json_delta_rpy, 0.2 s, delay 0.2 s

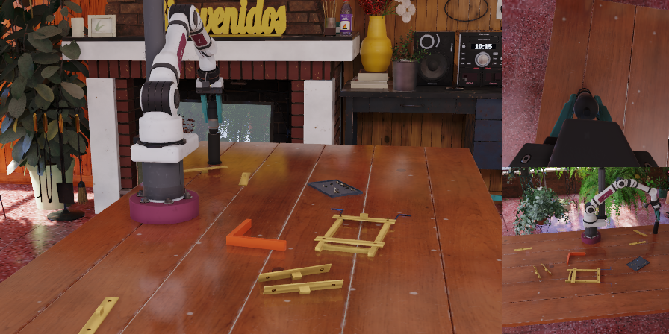R -22 578 147, -1 31 -95, 100 4 0, 33. Camera 556 -1611 514, -20 95 -23, 98 20 -1

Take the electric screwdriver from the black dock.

{"arm": {"position": {"x": -0.3, "y": 0.7, "z": 8.0}, "grip": 0.01}}
